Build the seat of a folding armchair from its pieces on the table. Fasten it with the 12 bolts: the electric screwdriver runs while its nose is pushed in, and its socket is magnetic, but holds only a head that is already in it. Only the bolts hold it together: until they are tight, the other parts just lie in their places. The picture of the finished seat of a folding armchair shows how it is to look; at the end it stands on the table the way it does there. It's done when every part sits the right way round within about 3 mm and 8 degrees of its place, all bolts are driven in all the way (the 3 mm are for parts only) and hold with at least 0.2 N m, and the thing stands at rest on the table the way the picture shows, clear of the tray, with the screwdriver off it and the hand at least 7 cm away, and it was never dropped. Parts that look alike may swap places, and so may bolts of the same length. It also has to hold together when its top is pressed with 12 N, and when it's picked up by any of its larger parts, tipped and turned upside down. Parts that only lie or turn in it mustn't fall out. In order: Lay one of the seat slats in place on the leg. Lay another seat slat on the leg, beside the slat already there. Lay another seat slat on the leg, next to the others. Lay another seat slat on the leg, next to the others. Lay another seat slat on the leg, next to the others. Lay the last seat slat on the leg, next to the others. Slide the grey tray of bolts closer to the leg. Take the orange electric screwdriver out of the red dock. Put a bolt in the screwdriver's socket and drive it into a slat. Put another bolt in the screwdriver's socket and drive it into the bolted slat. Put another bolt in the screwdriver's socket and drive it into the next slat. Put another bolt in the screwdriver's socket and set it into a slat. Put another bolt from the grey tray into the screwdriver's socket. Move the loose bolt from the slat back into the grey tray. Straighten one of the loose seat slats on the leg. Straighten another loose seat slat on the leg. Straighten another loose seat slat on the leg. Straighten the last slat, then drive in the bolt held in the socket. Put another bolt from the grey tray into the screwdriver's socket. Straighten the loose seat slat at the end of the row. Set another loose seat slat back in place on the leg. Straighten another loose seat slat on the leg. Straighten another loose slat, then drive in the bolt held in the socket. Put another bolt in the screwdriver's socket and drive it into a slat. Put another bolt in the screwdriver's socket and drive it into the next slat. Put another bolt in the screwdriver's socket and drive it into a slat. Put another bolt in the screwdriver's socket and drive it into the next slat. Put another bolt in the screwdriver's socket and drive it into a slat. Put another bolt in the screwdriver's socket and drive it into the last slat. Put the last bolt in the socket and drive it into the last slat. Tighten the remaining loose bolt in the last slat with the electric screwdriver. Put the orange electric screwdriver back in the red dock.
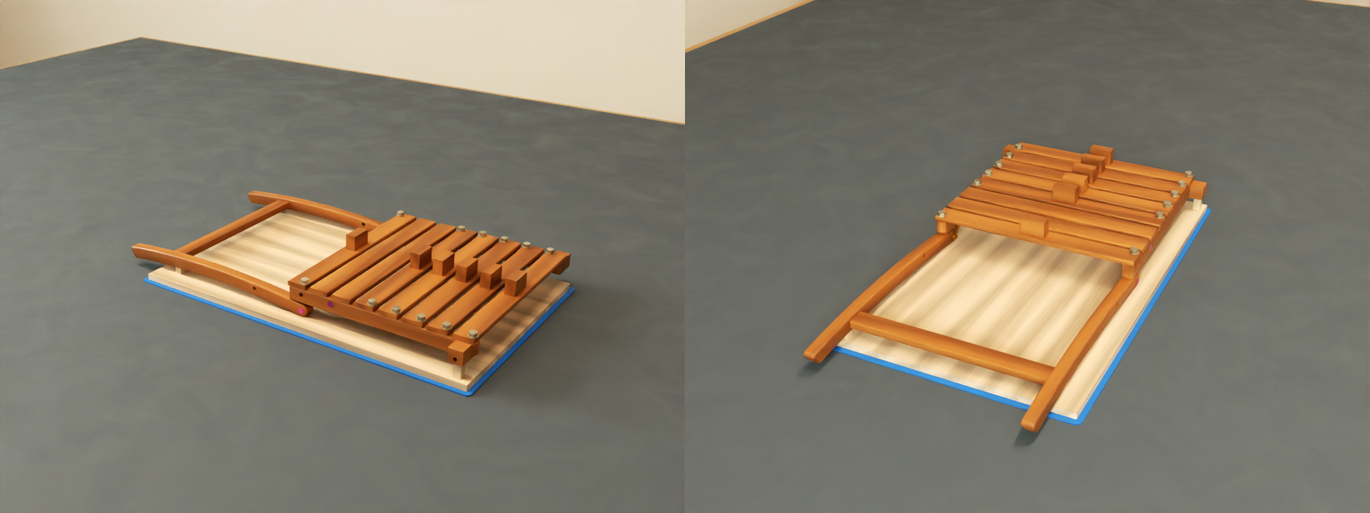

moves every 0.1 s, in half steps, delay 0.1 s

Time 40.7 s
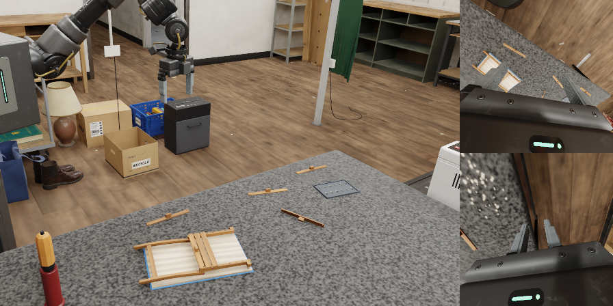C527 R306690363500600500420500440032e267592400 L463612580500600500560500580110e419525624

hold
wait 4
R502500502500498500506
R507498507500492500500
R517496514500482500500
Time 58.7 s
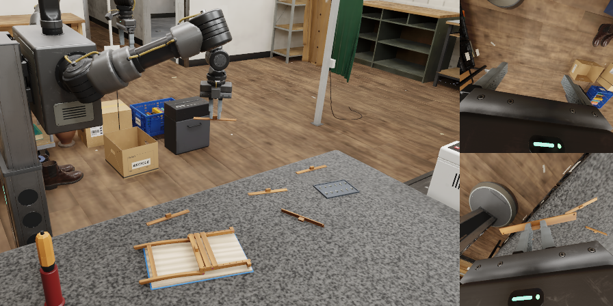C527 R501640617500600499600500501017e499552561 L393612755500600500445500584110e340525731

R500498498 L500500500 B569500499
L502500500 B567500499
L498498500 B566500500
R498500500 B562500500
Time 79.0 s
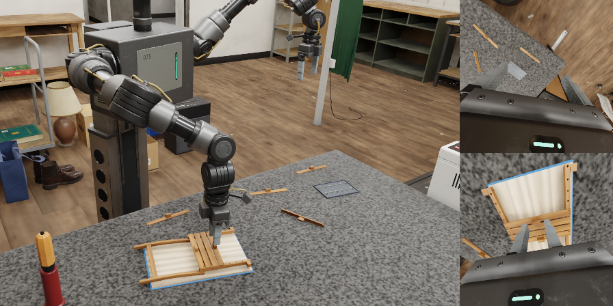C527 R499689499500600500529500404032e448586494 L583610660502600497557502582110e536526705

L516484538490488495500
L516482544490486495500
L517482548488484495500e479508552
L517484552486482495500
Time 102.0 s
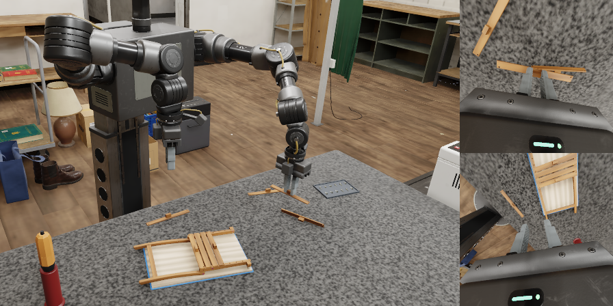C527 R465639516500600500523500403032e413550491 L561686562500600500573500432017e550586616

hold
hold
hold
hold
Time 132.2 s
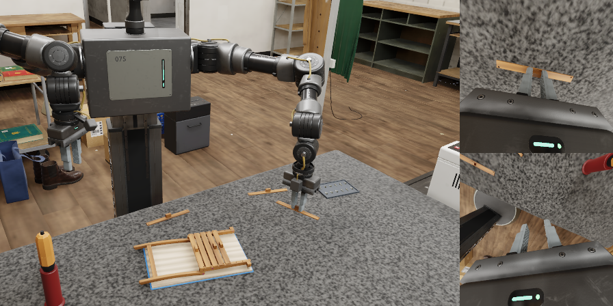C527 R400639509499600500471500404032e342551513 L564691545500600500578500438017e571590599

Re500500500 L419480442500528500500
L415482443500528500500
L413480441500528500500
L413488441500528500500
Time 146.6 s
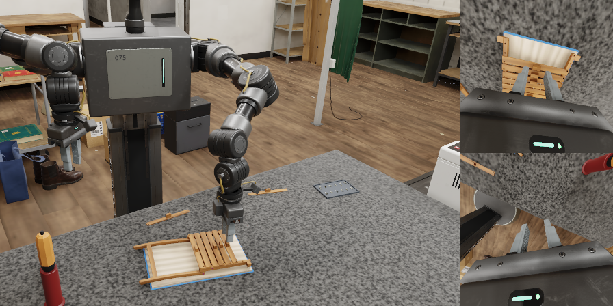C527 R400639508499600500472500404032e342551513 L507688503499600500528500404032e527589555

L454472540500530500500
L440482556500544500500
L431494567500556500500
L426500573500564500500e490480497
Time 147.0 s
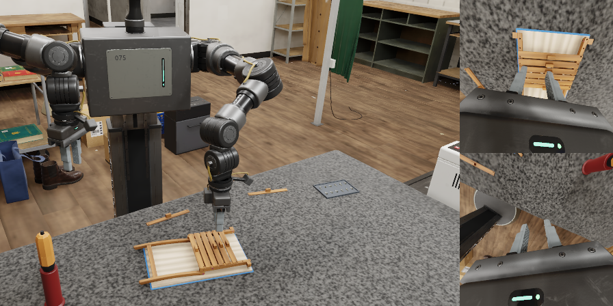C527 R400639509499600500472500404032e342551513 L497684512500600499504499400038e529584556

L424504575502568500500
L420506576502568500500
L418506578502568500500
L420506578500568500500
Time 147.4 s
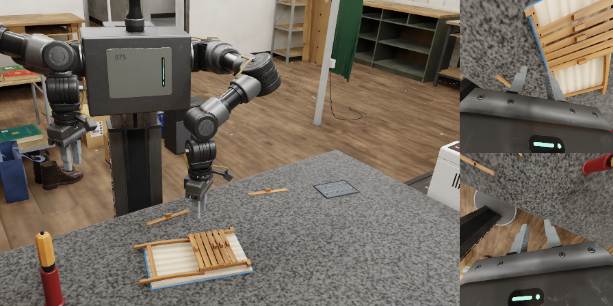C527 R400639509499600500471500404032e342551513 L484684525500600500464500407038e526582555

L424504573500566500500e451492483
L427506567500560500500
L436510558502548500500
L447520551502530500500
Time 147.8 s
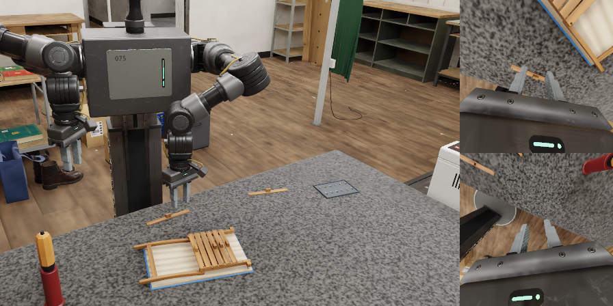C527 R400639509499600500472500404032e342551513 L467686541500600499424500435038e514581550

L460528542500516500500
L471530531
L482524518
L491512509
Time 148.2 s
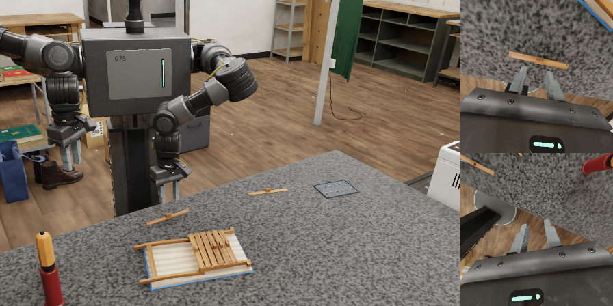C527 R400639508499600500472500404032e342551513 L459691548500600500417500444038e508587548

hold
hold
L500500500
hold
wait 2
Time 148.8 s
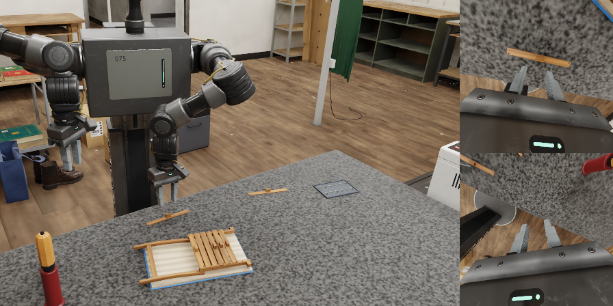C527 R400639509499600500472500404032e342551513 L458692549500600500418500443038e508587548

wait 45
L500504498
L503510492
L505520486
L506530481
L506536482e498522500
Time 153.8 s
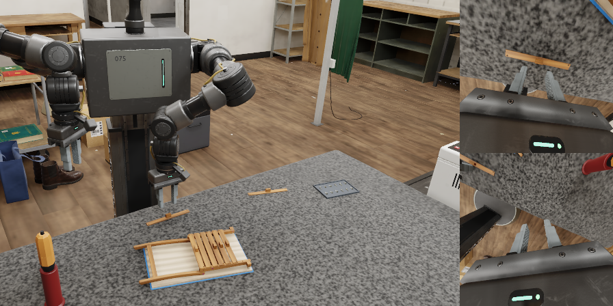C527 R400639509499600500472500404032e342551513 L459695547500600500418500443038e508590548

Re500502500 L505532488
L502526496
L502520500500500500500
L502520502
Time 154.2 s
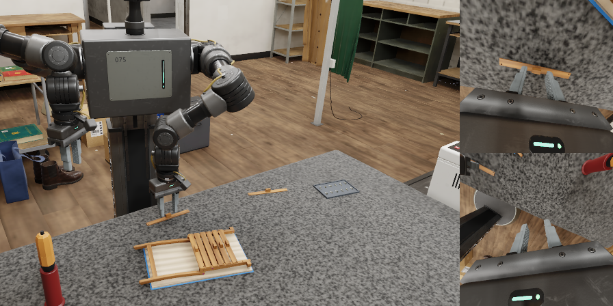C527 R400639508500600500472500404032e342551513 L460700545500600500418500443038e507592548

hold
hold
hold
L500500500500500500462
L500500500
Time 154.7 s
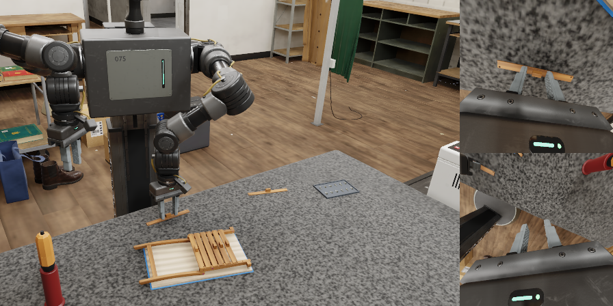C527 R400639509499600500472500404032e342551513 L460702545500600500418500443038e507595548

hold
hold
hold
hold
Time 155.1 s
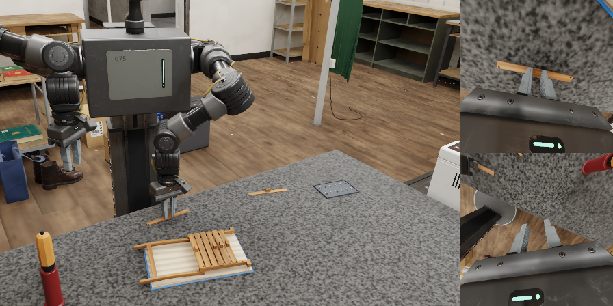C527 R400639509499600500472500404032e342551513 L460702545500600500418500443017e507595548

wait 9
L502492498
L504480496500498500500
L513460489500494500500
L524444480500488500500
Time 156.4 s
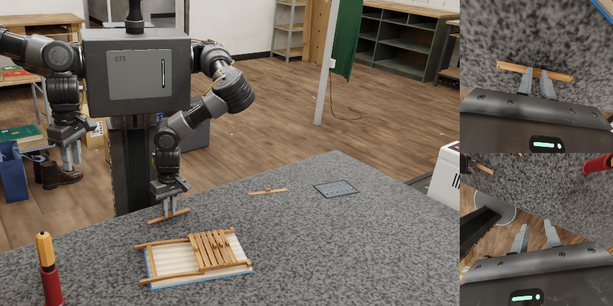C527 R400639508499600500472500404032e342551513 L461699544500600500419500442017e509591548

L537444468500476500500
L549456457500464500500
L561468450500452500500
L572476445500444500500
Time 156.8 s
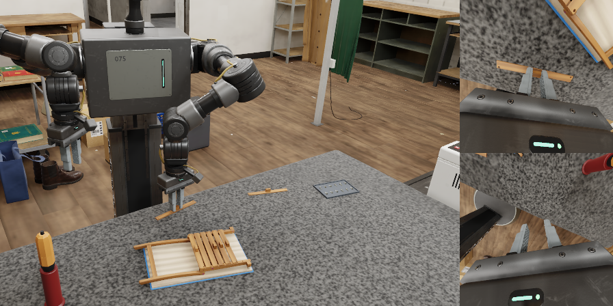C527 R400639509500600500472500404032e342551513 L470689536500600500434500425017e518584551

L578478440500440500500
L580478440500438500500
L583478438500438500500e540488520
L581480438500438500500
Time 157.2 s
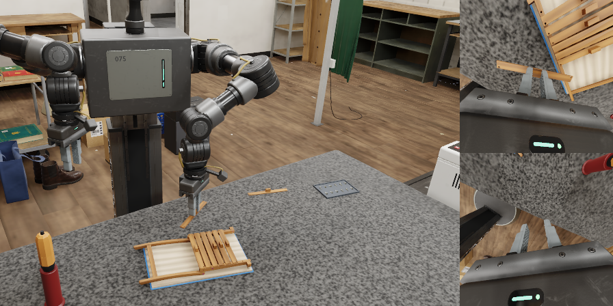C527 R400639509499600500472500404032e342552513 L486685524500600500471500404017e527583555

L579480438498438500500
L579480438498438498500
L572484443500444498500
L564490448500452500500
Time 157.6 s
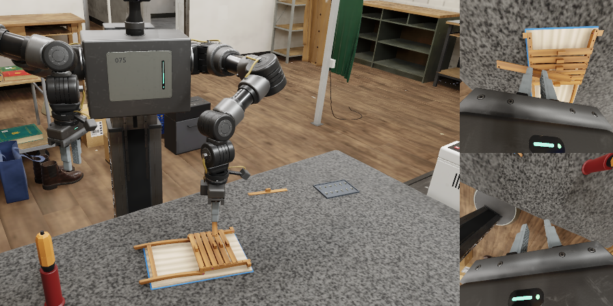C527 R400639509499600500472500404032e342552513 L502681512500600500513500401017e531583557

L553504457498468500500
L546520464498482500500
L535528471
L524526480
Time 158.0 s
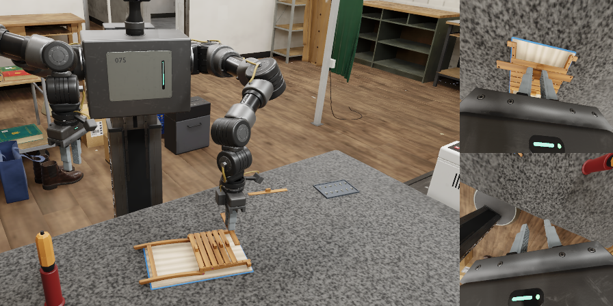C527 R400639509499600500471500404032e342552513 L511683505499600500528500404017e531586557

L513518489
hold
hold
hold
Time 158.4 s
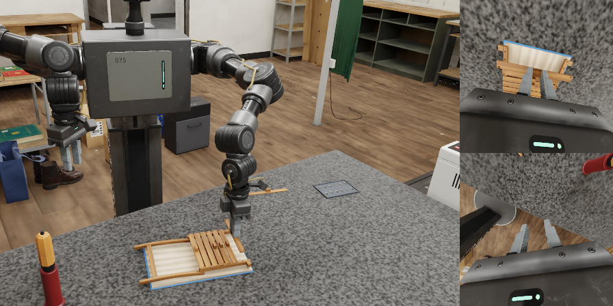C527 R400639508499600500472500404032e342552513 L513686503500600499528500404017e530589556

hold
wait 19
L500502500
L500512502
L500524504
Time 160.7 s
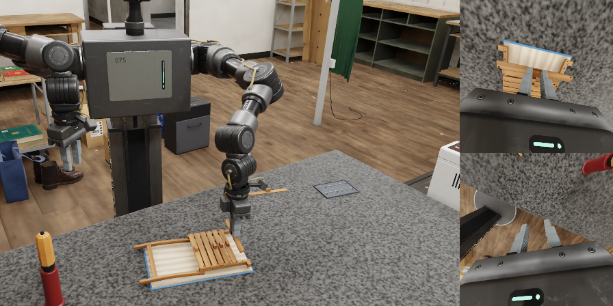C527 R400639509499600500472500404032e342552513 L513687503500600499528500404017e530589556

L500532502e490516495
L500534500
L500526500500500500500
L500524502
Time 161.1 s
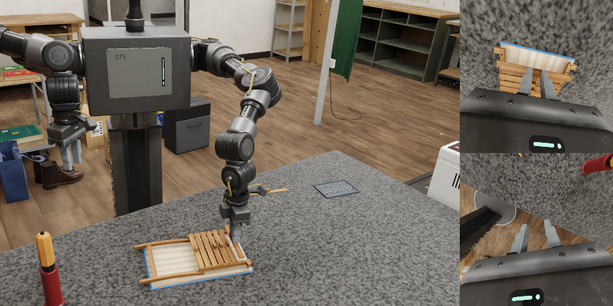C527 R400639509499600500471500404032e342551513 L513693503500600500528500404017e528593555

L500516500
L500514502
L500508502
hold
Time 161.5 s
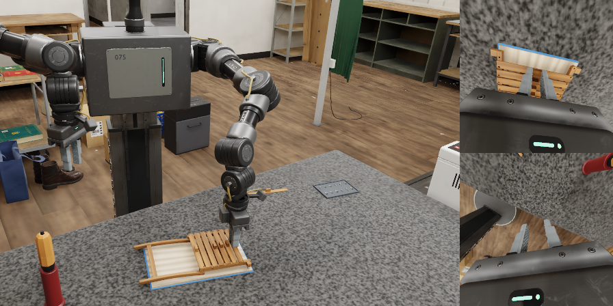C527 R400639509499600500472500404032e342551513 L513696504500600500528500404017e528595555

hold
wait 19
L500504500500500500515
hold
hold
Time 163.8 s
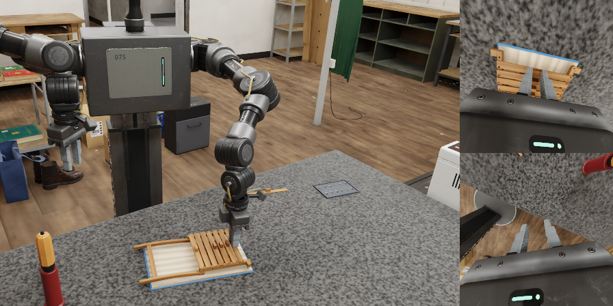C527 R400639509500600500472500404032e342551513 L513696504500600500528500404022e528595555

hold
hold
hold
L500494502
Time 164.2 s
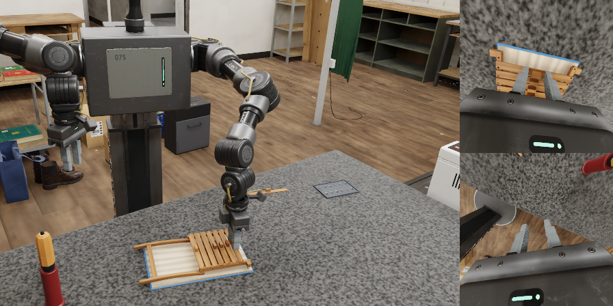C527 R400639508499600500472500404032e342551513 L513696503500600500528500404032e528595555

L500482500
L500472500
L500466500
L500470502
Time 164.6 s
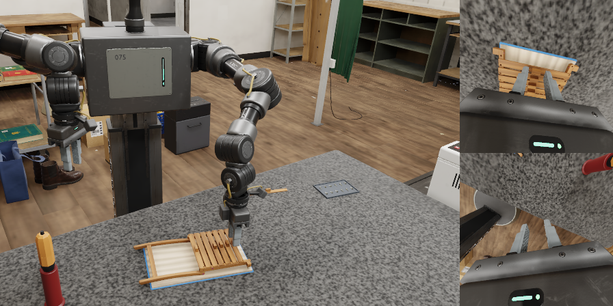C527 R400639508499600500472500404032e342551513 L513692504500600499528500404032e529592556

L500480502
hold
hold
hold
hold
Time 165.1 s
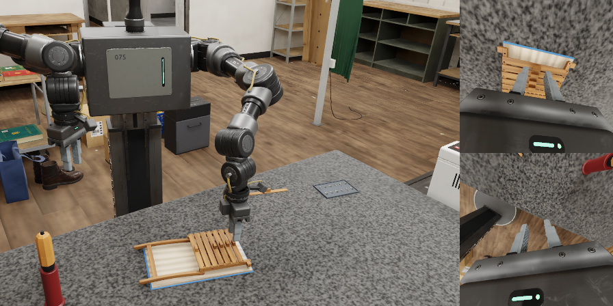C527 R400639508499600500472500404032e342551513 L513689504500600500528500404032e529590556

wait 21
L502496502500498500500
L503486508500496500500
L508476521500490500506
L516468542500480500500
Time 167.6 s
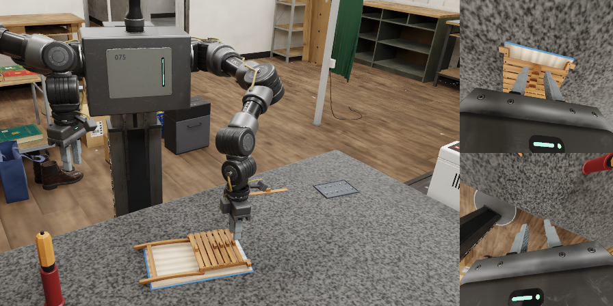C527 R400639508500600500472500404032e342551513 L513687505500600500531500405032e532589557

L524470561500470500500
L532482580500458500500
L539496592502448500500e582496563
Re500500500 L542504599502442500500
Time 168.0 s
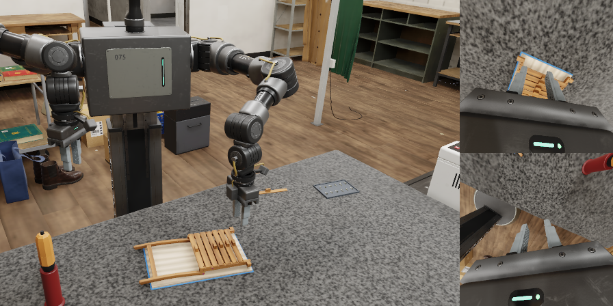C527 R400639509500600500472500404032e342551513 L519683520500600499556499417038e547586567

L544504603502440500500
L542502605500440502500
L543508611500440502500
L543504609500440500500
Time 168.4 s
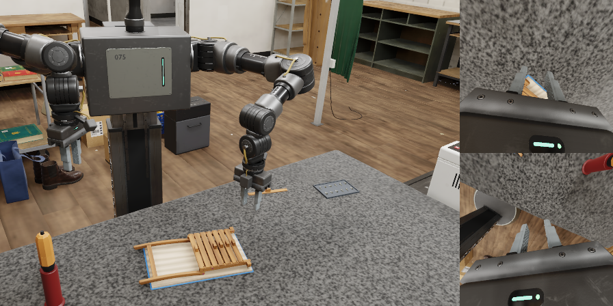C527 R400639509499600500471500404032e342551513 L528684541500600499585500447038e562587583

L544504607502440500500
L540506601502442500500
L539508596502442500500
L539508596502442500500
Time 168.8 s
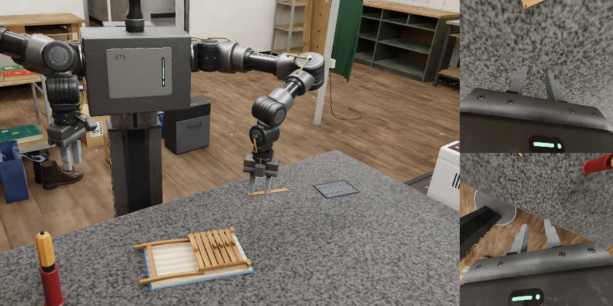C527 R400639509500600500472500404032e342551513 L536685562500600500599500485038e573589602

L541506597500442500500
L539506592500446500500
L534510582500456500500e523502589
Re500500500 L529518569502470500500
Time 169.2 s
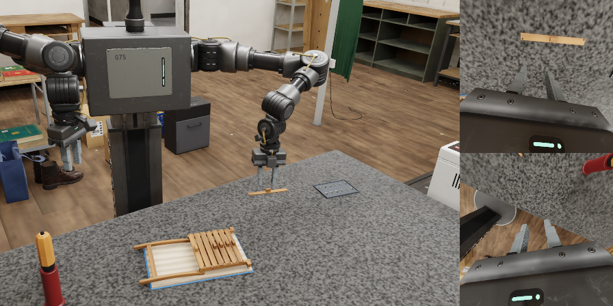C527 R400639509499600500471500404032e342551512 L544686580500600500598500522038e579591621

L523526555500486500500e510510559
L516530540
L510518523500498500500
L505512515
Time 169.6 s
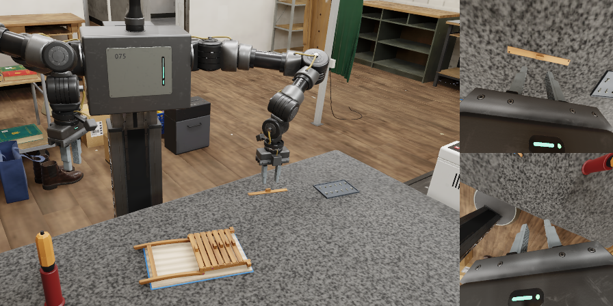C527 R400639509499600500472500404032e342551512 L547691589500600500596500529038e580593630

hold
hold
hold
hold
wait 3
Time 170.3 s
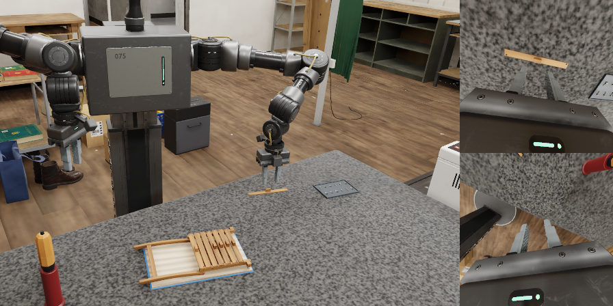C527 R400639509499600500472500404032e342551512 L547692589500600500596500529038e580594631

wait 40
L500504502
L497518506
L497530512
L495540514
L495540514
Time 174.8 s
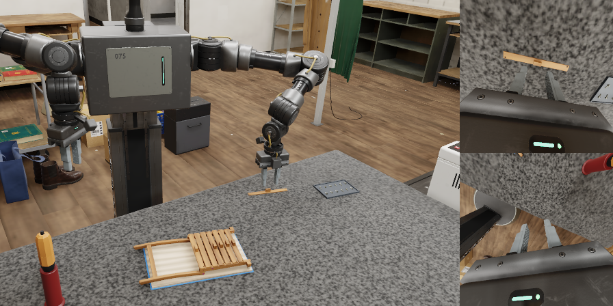C527 R400639509499600500472500404032e342551512 L547696591500600500596500529038e580596630

L497534508
L502524504
L502512502
L500504502
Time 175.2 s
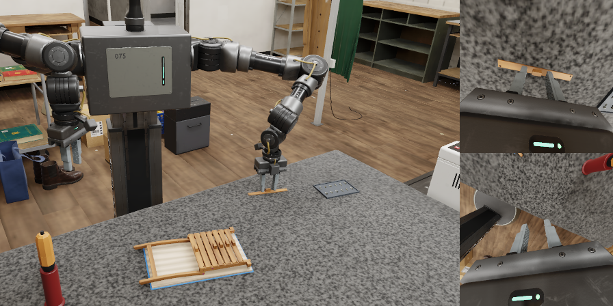C527 R400639509499600500472500404032e342551512 L546702592500600500596500529038e580599630

hold
L500500500500500500462
L500500500
hold
hold
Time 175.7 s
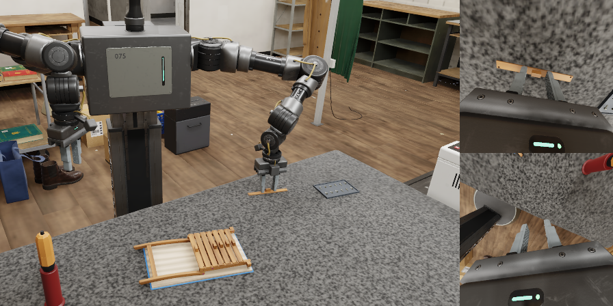C527 R400639509499600500472500404032e342551512 L547703592500600500596500529029e580599630

hold
hold
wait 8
L500498500
L498490496
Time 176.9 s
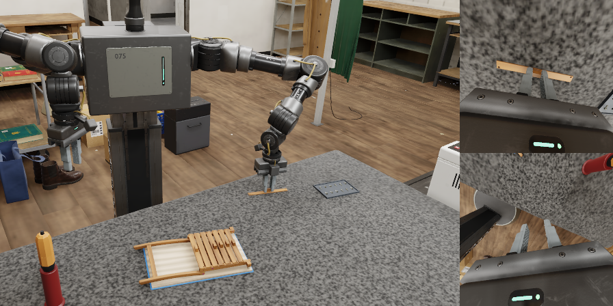C527 R400639509499600500472500404032e342551512 L546703592500600500596500529017e580599630

L497478492500504500500
L492460479500510500500
L487444465500516500500
L483448446500526500500e493470447
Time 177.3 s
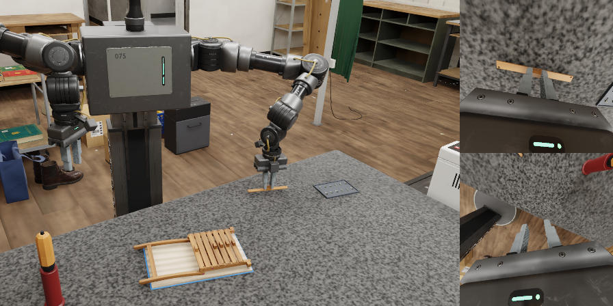C527 R400639509499600500472500404032e342551512 L546697589500600500597500525017e580597629

L479462428500538500500
L473474413502548500500
L465480406502552500500
L464482402500556500500
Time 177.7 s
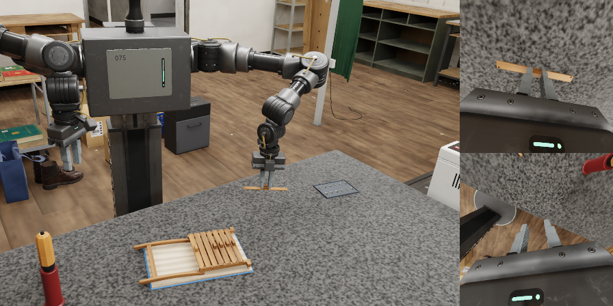C527 R400639509499600500471500404032e342551513 L541689574500600500600500498017e578592616

L465484404498556500500
L465484406498556500500
L465486408500556500500e454482415
L463484406500556500500
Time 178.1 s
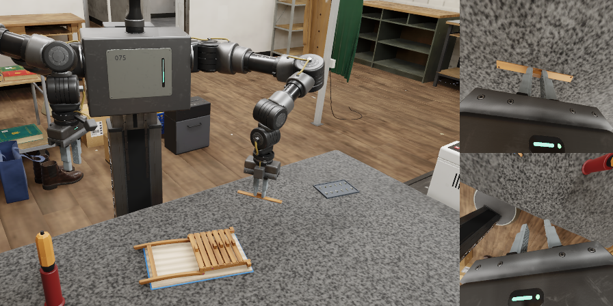C527 R400639509499600500472500404032e342551513 L533686553500600500589500455017e569589593

L463484404498556500500
L465486404498554500500
L468488402498556500500
L468486402500556500500
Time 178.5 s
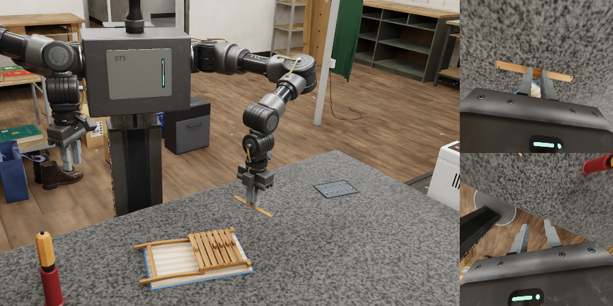C527 R400639509499600500472500404032e342551513 L527684536500600500570500428017e561587582

L465484404500556500500e429480430
L467486410498550500500
L470490417498544500500
L475506429498530498500
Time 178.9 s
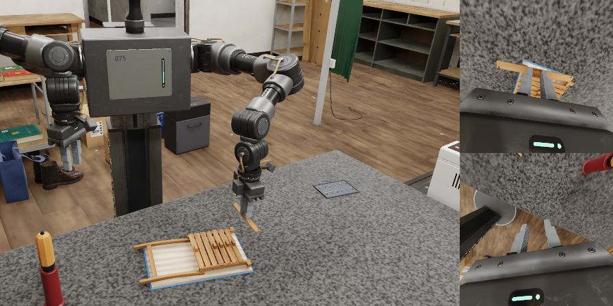C527 R400639508499600500472500404032e342551513 L520681515499600500536501407017e543584565

L480522440498516498500
L486530456
L493526471
L497514486
